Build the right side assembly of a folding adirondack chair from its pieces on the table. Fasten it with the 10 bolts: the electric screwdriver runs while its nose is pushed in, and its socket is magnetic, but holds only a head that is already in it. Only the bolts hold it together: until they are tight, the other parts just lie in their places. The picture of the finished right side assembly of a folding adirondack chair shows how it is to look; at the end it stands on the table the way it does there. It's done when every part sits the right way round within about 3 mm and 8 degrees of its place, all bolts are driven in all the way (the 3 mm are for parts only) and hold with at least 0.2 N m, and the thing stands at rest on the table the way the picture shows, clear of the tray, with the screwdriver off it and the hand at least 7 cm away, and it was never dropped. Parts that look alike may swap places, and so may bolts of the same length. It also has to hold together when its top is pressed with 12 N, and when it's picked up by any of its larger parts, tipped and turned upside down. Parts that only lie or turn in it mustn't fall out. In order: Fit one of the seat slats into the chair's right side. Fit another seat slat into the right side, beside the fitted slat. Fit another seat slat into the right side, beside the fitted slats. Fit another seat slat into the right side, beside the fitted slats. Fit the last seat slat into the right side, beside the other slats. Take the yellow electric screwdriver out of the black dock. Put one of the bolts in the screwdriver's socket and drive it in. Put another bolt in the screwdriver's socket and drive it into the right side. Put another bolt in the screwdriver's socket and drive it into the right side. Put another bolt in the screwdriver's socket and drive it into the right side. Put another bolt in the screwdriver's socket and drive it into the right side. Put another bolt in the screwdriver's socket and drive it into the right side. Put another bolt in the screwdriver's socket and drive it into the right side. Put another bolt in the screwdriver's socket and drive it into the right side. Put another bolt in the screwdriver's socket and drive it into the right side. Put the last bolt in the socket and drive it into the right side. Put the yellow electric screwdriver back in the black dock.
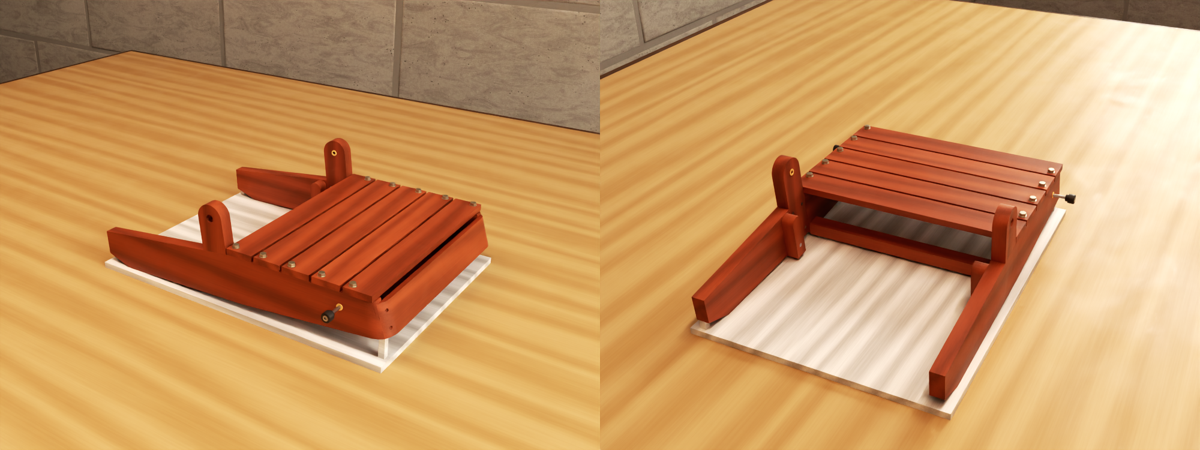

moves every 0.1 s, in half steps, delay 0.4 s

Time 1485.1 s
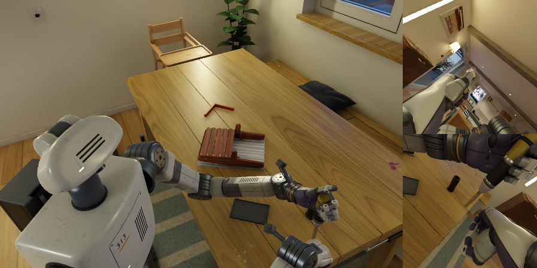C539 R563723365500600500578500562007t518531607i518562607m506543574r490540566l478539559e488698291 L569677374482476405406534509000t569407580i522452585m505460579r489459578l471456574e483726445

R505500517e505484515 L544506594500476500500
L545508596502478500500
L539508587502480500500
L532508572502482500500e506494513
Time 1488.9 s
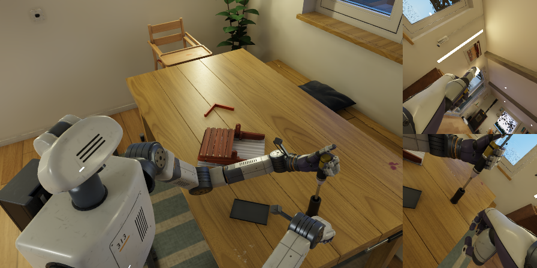C539 R569722381500600501572499570007t518531607i518562607m506544574r490540566l478539559e497682304 L591685418519476405410534474000t569407580i522452585m505460579r489459578l471456574e481724450

L498552500
L498548500
L498540500
L500530500
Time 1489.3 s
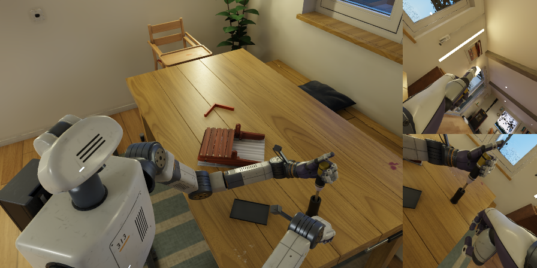C539 R569722381500600501572499570007t518531607i518562607m506544574r490540566l478539559e497682304 L591694417519476405410534474000t569407580i522452585m505460579r489459578l471456574e481726446

L500522498
L500514500502500502500
L500508500
L500506500
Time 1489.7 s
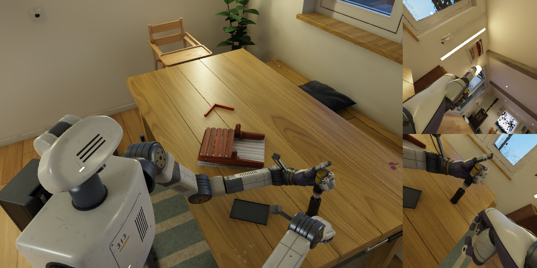C539 R569722381500600501572499570007t518531607i518562607m506544574r490540566l478539559e497682304 L591704417519476405410534474000t569407580i522452585m505460579r489459577l471456574e480728444

hold
hold
L500500500
hold
